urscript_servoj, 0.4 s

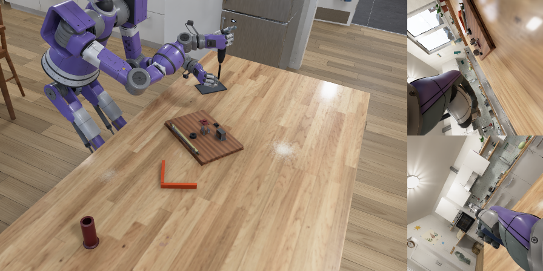R joints 87 -5 -66 89 -23 -48 155, 580 268 1110, 34 94 8, 94 -35 5, 0, tips 66 95 80, 21 38 78, 5 35 75, -11 33 73. L joints 25 9 3 119 34 -35 -104, 568 213 878, 91 37 -19, -38 92 -2, 0, tips 18 -39 106, 19 -52 108, 7 -45 63, -10 -43 56. Torso joints 383. Base. Camera 1054 -1205 1717, -28 74 -62, 91 41 8
servoj([1.5110, -0.0804, -1.1464, 1.5486, -0.3999, -0.8308, 2.7103]) # right
rq_move(255) # right
set_thumb([0.066, 0.095, 0.080]) # right
set_index([0.021, 0.038, 0.078]) # right
set_middle([0.005, 0.035, 0.075]) # right
set_ring([-0.011, 0.033, 0.073]) # right
servoj([0.4413, 0.1513, 0.0555, 2.0724, 0.5951, -0.6079, -1.8228]) # left
rq_move(255) # left
set_thumb([0.018, -0.039, 0.106]) # left
set_index([0.019, -0.052, 0.108]) # left
set_middle([0.007, -0.045, 0.063]) # left
set_ring([-0.010, -0.043, 0.056]) # left
set_torso([0.383])
set_base([0.000, 0.000, 0.0000])

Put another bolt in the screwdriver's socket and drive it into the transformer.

servoj([1.5165, -0.0790, -1.1477, 1.5523, -0.3888, -0.8376, 2.7017]) # right
set_thumb([0.064, 0.095, 0.080]) # right
set_index([0.022, 0.040, 0.071]) # right
set_middle([0.006, 0.038, 0.069]) # right
set_ring([-0.011, 0.035, 0.068]) # right
servoj([0.4480, 0.1693, 0.0468, 2.0876, 0.5724, -0.6192, -1.7802]) # left
set_thumb([0.019, -0.043, 0.104]) # left
set_index([0.021, -0.047, 0.105]) # left
set_base([0.000, 0.000, -0.0001])
